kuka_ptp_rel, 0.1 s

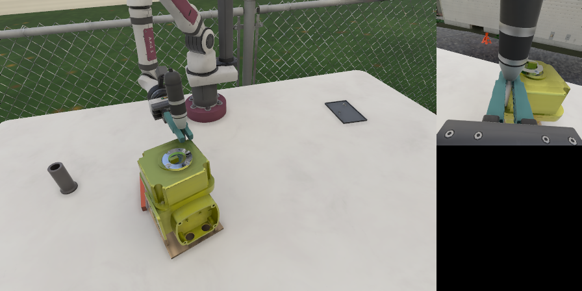R joints 45 34 140 90 93 -25, 409 -114 207, 95 27 -16, 28 -96 4, 10. Camera 866 -125 561, -74 15 -65, 22 97 -4

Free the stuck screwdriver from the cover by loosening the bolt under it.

PTP_REL {A1 -0.23, A2 0.00, A3 -0.17, A4 0.25, A5 -0.13, A6 0.19}
GRIP(0.0)
